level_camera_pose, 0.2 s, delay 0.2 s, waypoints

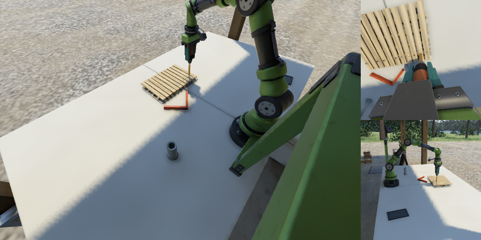R 55 381 731, 1 100 1, 69 -1 72, 33. Camera 1297, 0 80 59, 100 0 0
R514595433501600501569499572033

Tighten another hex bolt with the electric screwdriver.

R514596432501600501569499572023
